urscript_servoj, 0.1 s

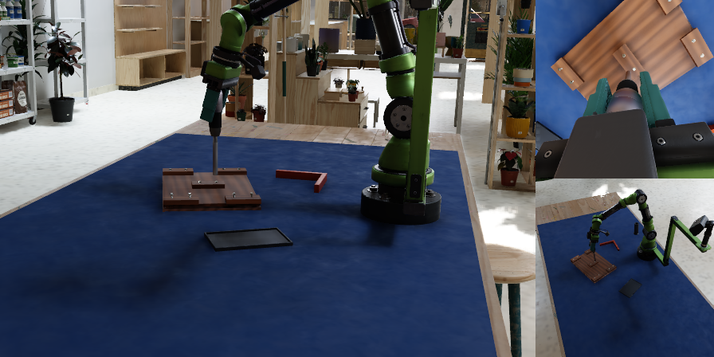R joints 7 12 2 105 -16 55 -12, 440 -43 188, 27 -3 -96, -13 -99 0, 37. Camera -34 1545 434, 20 -95 -23, -98 -21 2
servoj([0.1170, 0.2152, 0.0265, 1.8254, -0.2743, 0.9596, -0.2096])
rq_move(155)

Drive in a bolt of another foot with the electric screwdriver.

servoj([0.1266, 0.2205, 0.0242, 1.8250, -0.2679, 0.9552, -0.2229])
rq_move(255)
